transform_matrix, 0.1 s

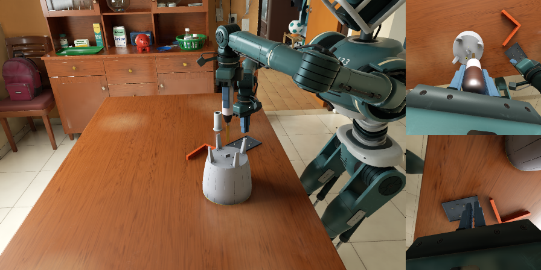R 396 -105 128, -2 4 -100, 79 61 1, 6. L 492 97 340, -1 -1 -100, -38 -93 1, 36. Base. Camera 595 1004 716, -2 -88 -48, -100 3 -3
right matrix: -0.609 0.793 -0.018 0.396 0.792 0.609 0.044 -0.105 0.046 0.013 -0.999 0.128; gripper: 0.006
left matrix: 0.925 -0.379 -0.010 0.492 -0.380 -0.925 -0.008 0.097 -0.007 0.011 -1.000 0.340; gripper: 0.036
base: 0.000 0.000 0.000

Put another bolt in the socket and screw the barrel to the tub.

right matrix: -0.788 0.615 0.026 0.386 0.615 0.789 -0.021 -0.129 -0.034 0.000 -0.999 0.114; gripper: 0.008
left matrix: 0.925 -0.379 -0.010 0.491 -0.379 -0.925 -0.008 0.096 -0.006 0.011 -1.000 0.341; gripper: 0.000
